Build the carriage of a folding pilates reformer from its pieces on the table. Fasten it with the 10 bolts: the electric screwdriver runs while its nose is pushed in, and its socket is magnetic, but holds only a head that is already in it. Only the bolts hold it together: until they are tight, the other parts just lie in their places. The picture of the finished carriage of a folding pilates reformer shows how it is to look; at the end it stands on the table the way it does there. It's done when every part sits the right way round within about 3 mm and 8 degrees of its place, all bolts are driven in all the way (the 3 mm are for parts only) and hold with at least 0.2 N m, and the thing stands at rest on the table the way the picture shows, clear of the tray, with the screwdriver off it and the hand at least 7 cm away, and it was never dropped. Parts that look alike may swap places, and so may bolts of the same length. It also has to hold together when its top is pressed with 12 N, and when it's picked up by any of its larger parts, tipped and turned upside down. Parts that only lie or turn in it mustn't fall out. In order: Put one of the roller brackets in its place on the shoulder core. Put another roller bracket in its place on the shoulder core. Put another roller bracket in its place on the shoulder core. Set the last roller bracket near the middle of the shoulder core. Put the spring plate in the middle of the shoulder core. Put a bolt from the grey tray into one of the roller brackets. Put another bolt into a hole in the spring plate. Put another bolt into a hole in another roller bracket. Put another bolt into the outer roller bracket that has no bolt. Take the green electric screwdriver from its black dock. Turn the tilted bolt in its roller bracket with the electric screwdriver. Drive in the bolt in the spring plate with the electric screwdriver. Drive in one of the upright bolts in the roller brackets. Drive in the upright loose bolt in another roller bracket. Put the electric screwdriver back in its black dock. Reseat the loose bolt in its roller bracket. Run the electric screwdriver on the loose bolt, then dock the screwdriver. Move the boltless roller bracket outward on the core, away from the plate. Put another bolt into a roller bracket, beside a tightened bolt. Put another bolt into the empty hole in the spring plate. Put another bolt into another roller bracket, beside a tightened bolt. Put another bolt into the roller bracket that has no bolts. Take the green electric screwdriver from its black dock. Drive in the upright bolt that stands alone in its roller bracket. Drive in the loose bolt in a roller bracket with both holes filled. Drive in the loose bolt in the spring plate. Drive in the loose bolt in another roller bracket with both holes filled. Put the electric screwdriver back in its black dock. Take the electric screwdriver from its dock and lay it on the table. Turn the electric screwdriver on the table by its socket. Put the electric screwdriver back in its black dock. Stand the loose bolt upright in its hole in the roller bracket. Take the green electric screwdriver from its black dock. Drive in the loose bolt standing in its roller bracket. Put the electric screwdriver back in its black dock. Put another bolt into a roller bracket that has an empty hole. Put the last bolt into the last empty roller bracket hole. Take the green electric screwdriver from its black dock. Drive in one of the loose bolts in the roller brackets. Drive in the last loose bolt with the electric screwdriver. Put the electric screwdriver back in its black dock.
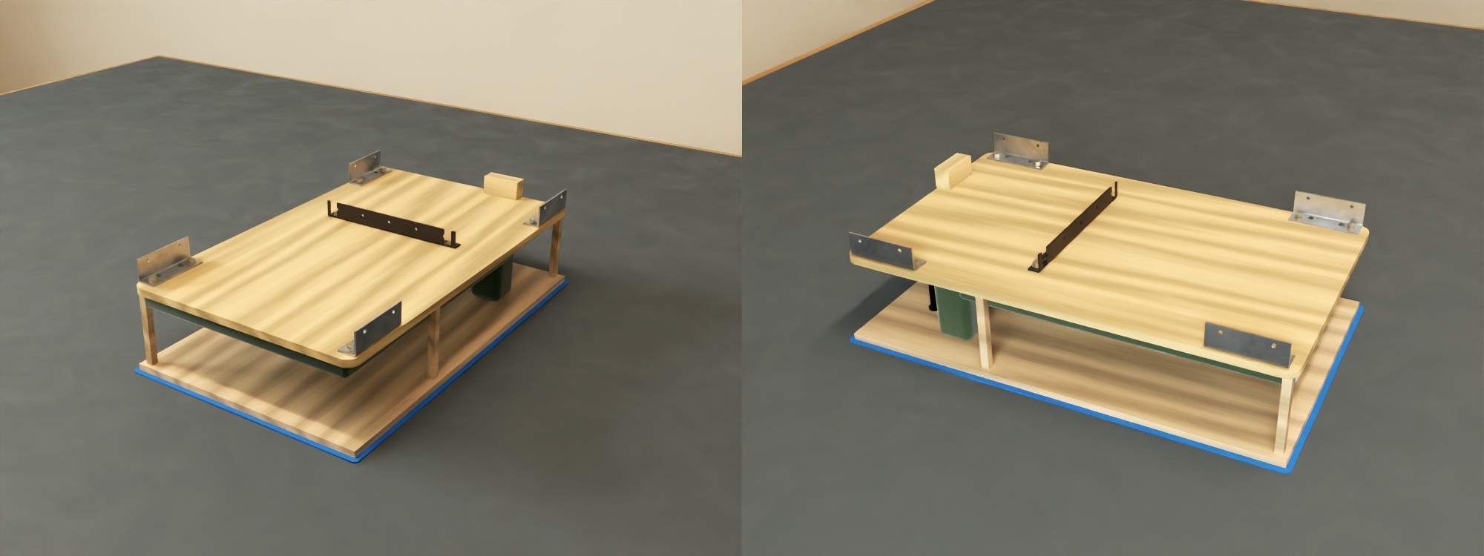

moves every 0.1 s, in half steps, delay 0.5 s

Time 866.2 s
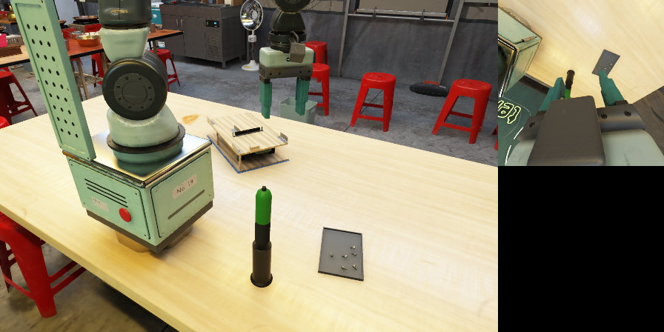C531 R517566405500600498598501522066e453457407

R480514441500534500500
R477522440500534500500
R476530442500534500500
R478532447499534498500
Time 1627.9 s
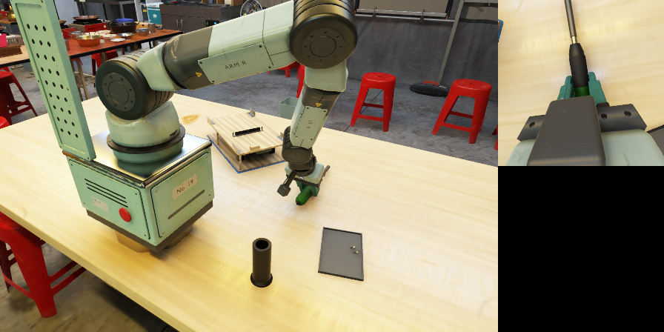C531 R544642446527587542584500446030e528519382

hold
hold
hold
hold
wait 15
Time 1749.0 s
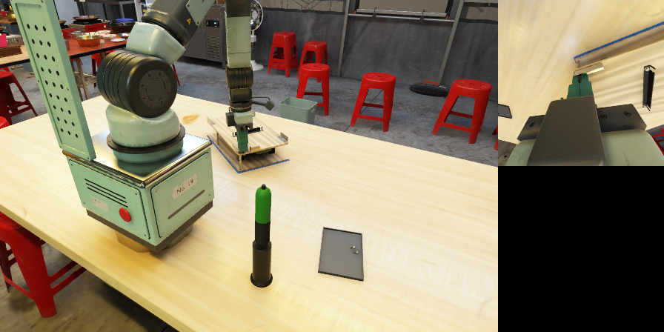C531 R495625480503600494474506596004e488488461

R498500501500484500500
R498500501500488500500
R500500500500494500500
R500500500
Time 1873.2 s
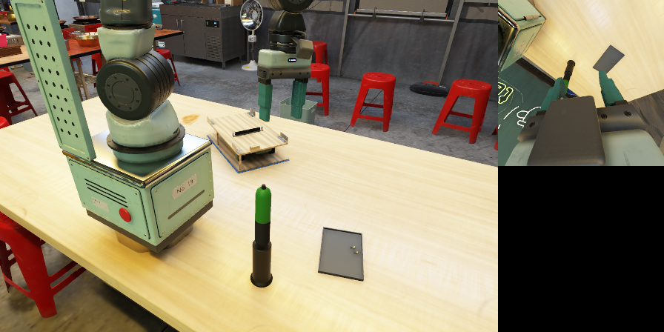C531 R516567403495599487593509536066e455457407

R488510452503536497500
R486512454502534496500
R483514456503534495500
R482518458503536495500
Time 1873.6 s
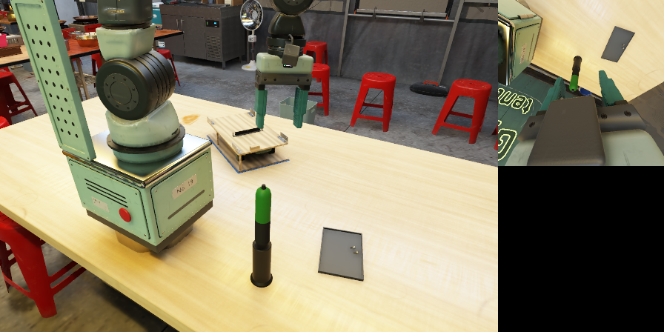C531 R514567392494599490599507511066e454457406

R484522458503536495500
R484528458505536496500
R486530462505532496500
R486532469503528495500
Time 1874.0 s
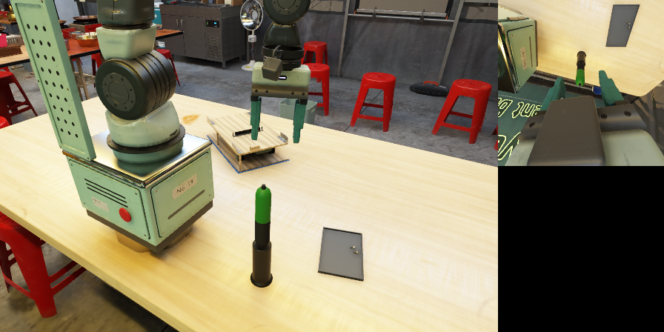C531 R511569382495600493599504485066e455457404

R489530475502524496500
R491522484500516497500
R495514488502510499500
R498508494
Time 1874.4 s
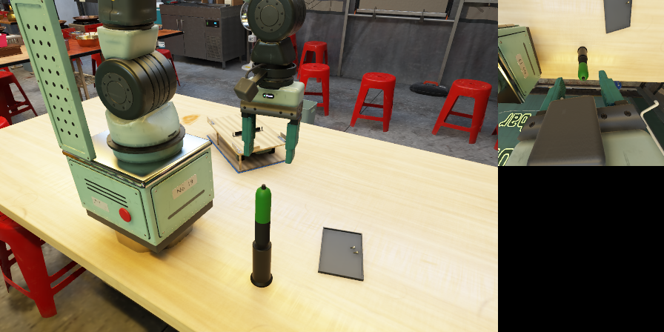C531 R508574373497600498592502460066e459458400

hold
hold
hold
hold
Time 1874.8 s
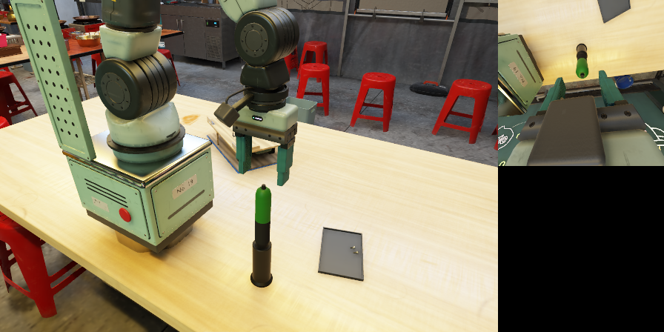C531 R505580369500600499585500447066e462459397

hold
hold
hold
hold
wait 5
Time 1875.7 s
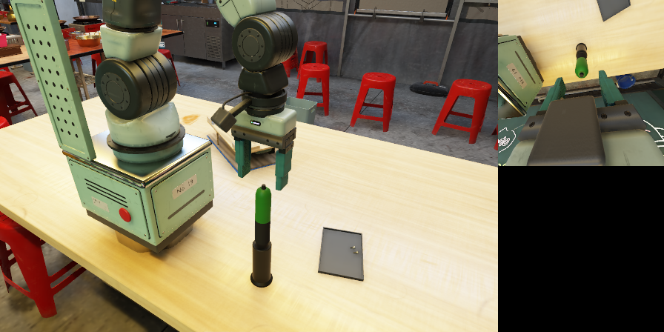C531 R505581368500600500584500446066e462459397

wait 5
R500504500500500500484
R502512499
R503524500
R500540503
R498556504
R497566503
R500564500
R500554500
R502542499
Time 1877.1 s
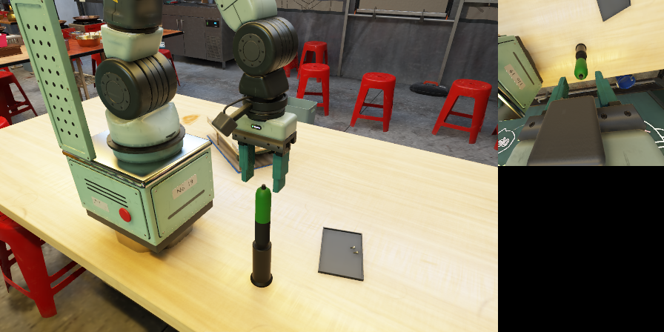C531 R506584368500600500584500446050e467460395

R502526499
R504512499
hold
hold
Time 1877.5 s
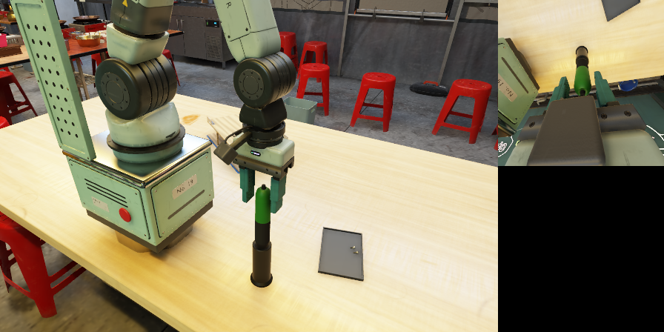C531 R505597368499600500584501446050e479465388

R500500500499500498460
R500500500500500500460
R500500500500500500460
R500500500500500500463
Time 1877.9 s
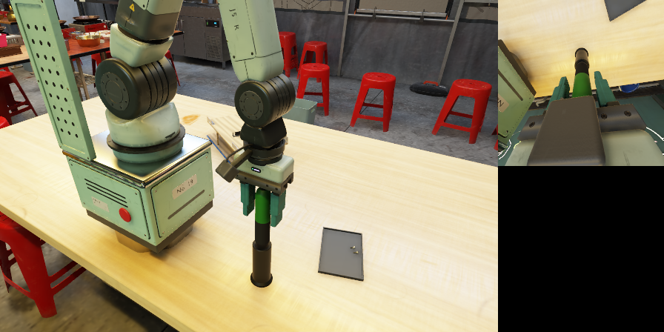C531 R506602368499600500584501446050e482467386

hold
hold
hold
hold
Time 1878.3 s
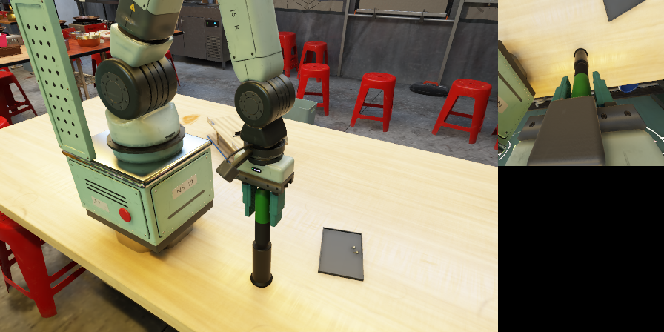C531 R506602368500600500584500446030e482467386

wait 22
R500498500
R500494500
R500486500
R503474500
R503458500
R501444502
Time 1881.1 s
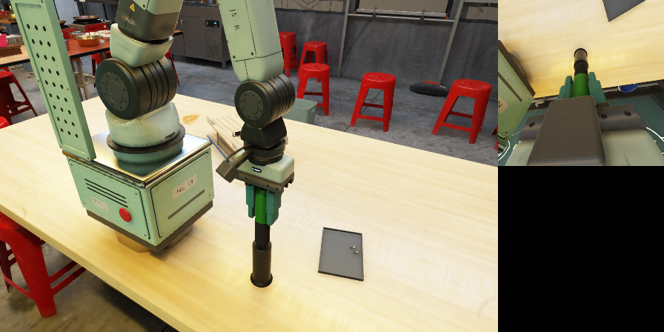C531 R506602368500600500584500446030e482467386

R500432500
R498420501
R501422513501498502500
R505432530503494503500
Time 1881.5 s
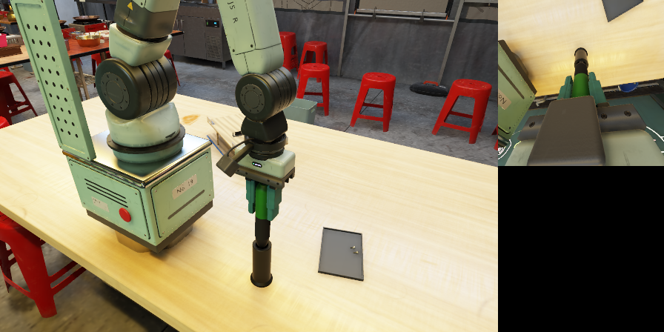C531 R506597368500600500584500446030e477465389

R508452549504488507500
R511466570509484511500
R513482582511480512500
R516494595512476514500
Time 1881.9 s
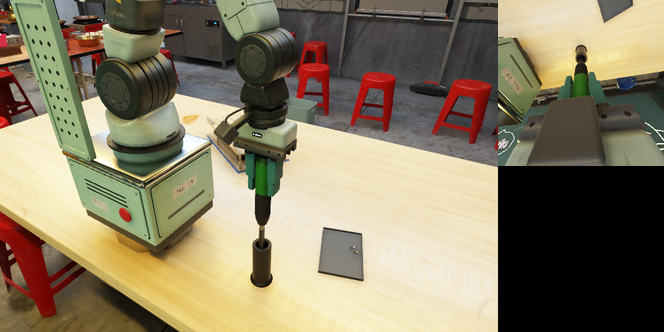C531 R506582370500600500585501447030e463459397

R515502599512474511500
R510504600512474511500
R503504604511474509500
R497502606511474506500
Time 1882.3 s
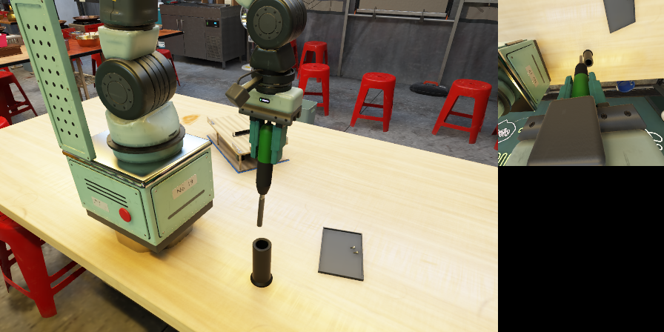C531 R508574382493600504589508456030e459458402

R491500606510474505500
R487498604510476502500
R489498606507476499500
R490500604506474498500
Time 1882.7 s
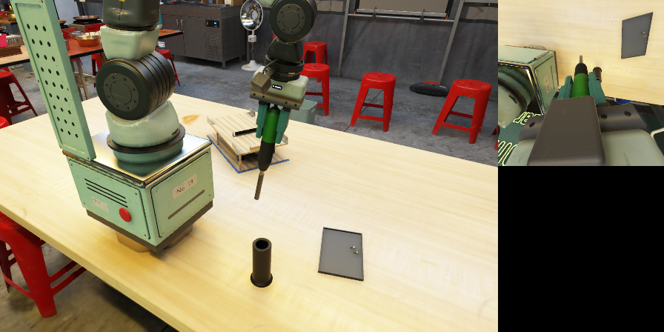C531 R510575403483598509595518474030e463459404

R487500604505474496500e509502513
R483500602503476492500
R481498599502476490500
R475500599501474489500
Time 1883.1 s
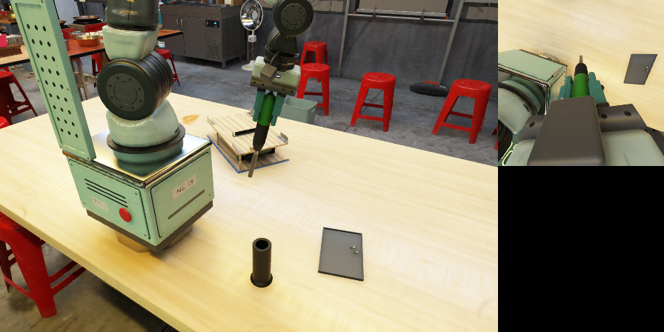C531 R508575425480597512598521493030e464459408

R474500595498474489500
R472500593497474487500
R471500592495476486500
R471500589495476486500
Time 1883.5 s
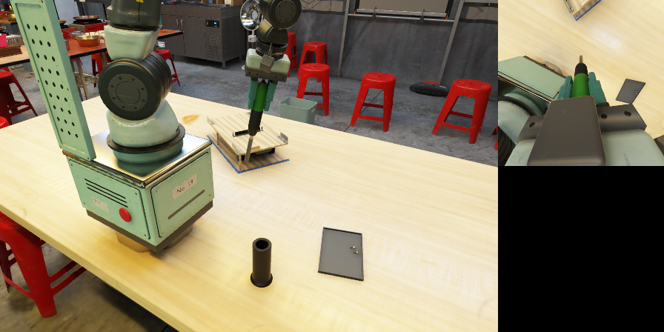C531 R504575447483598510598516512030e465459412

R474504576495478486500
R476510558495484488500
R482514540498490491500
R490516525499494496500
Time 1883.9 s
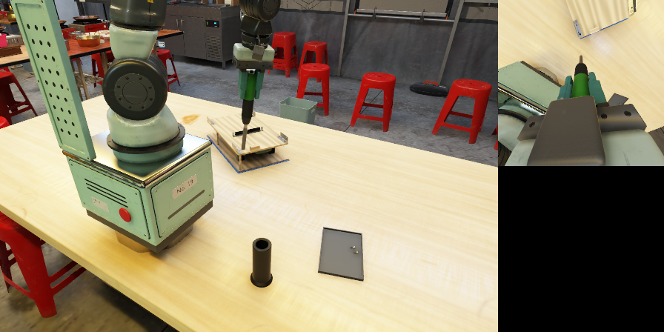C531 R498575466491600504595507529030e466460418

R496512511500496500500
R498508504500498500500
R498504501
hold
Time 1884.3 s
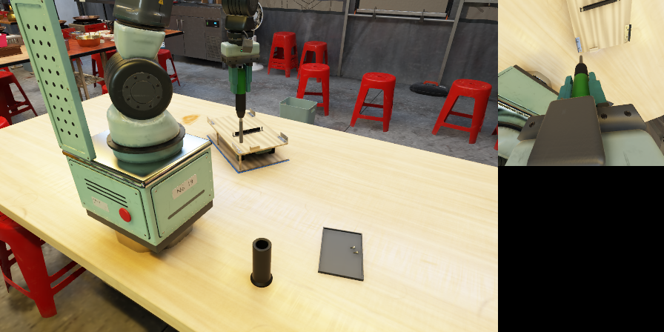C531 R493577479500600500591500541030e469462425

hold
hold
hold
hold
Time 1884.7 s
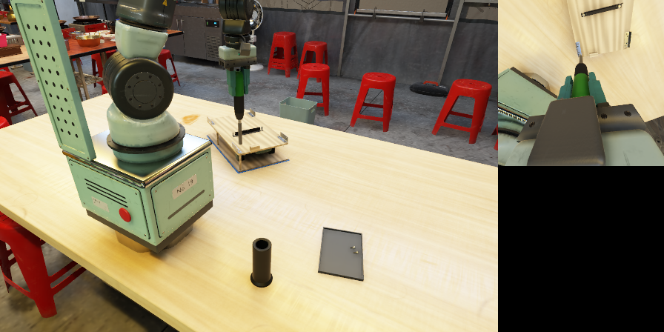C531 R492580480500600500591500542030e471463427

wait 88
R500500500501500502500
R499502498
R497502500504500502500
R496502501504500502500
hold
hold
hold
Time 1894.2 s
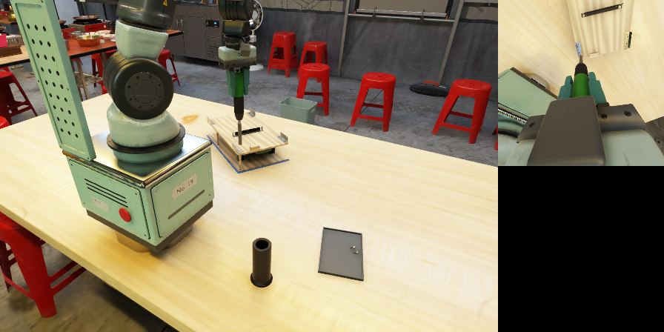C531 R492580480499600501591500542030e471463427

hold
hold
hold
hold
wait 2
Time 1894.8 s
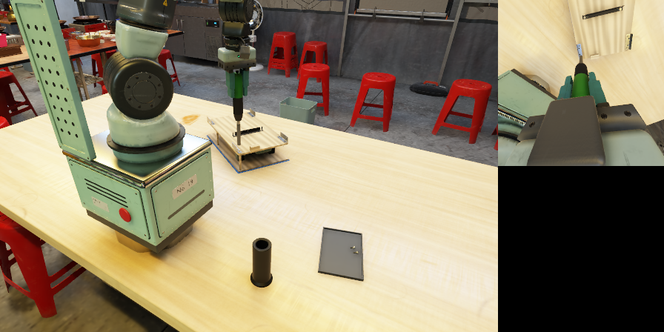C531 R492580480499600502591500542030e471463427

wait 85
R503502497
R503506495
R503510495
R503514497
R503514500
R503512500
hold
R500502500
R500502500
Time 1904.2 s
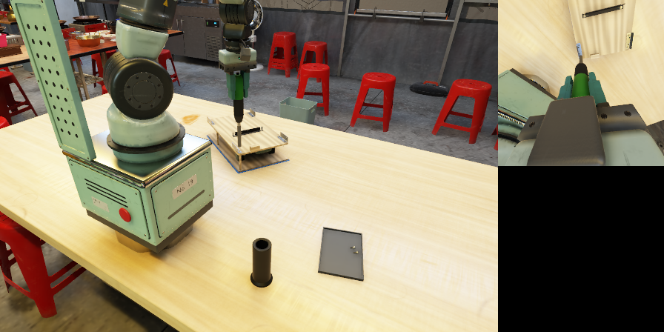C531 R492582480499600502591500542030e473463428

R501500502
hold
hold
hold
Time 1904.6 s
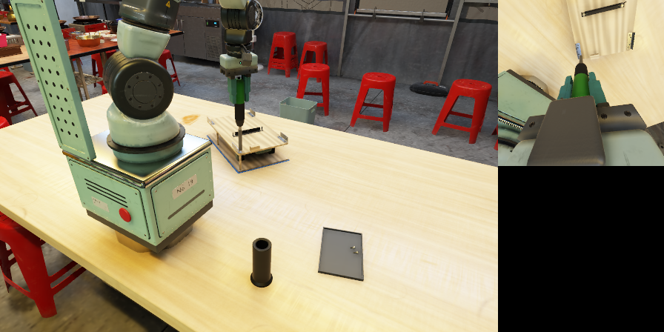C531 R493584480499600502591500543030e474464428

R500496500
R500494500
R497492500
hold
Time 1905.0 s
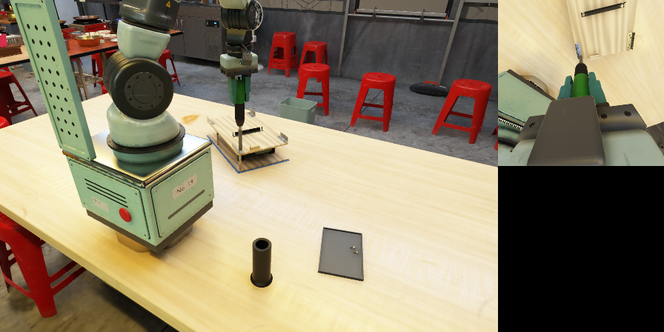C531 R493585480499600502591500542030e474464429

R496496498
R496498498
hold
hold
hold
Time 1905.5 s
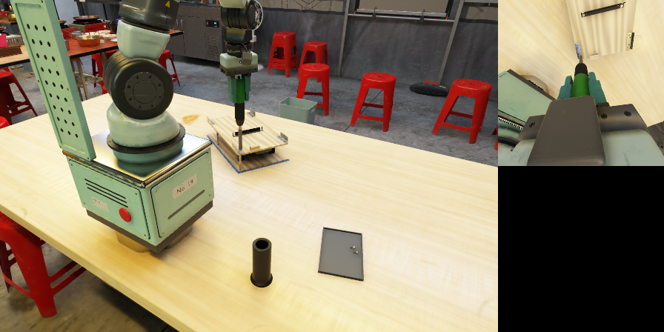C531 R493584480499600502591500542030e473464428

hold
hold
hold
hold
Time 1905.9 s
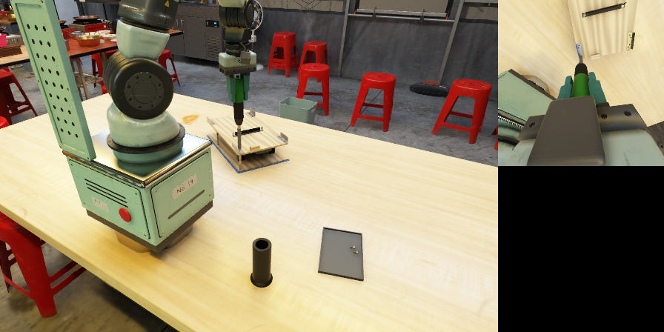C531 R492584479499600502591500542030e473464428

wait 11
R500500500
R502502499
R502506499
R500508500
R500510500
R500514500
hold
hold
R500506500503500500500
hold
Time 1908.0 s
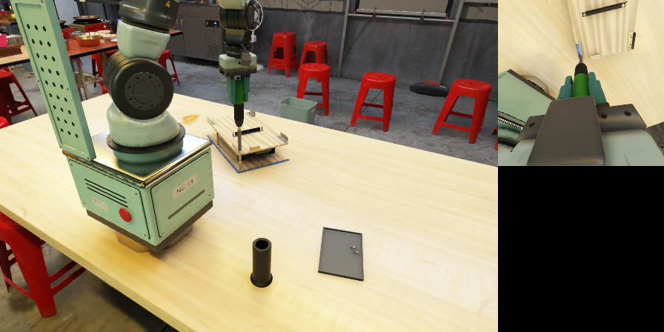C531 R492585479499600502590500543030e474464429

hold
R500506500
hold
hold
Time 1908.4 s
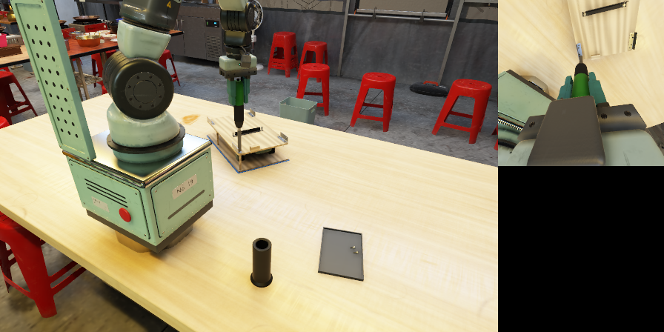C531 R492586479499600502591500542030e475464429

hold
R500506500
hold
hold
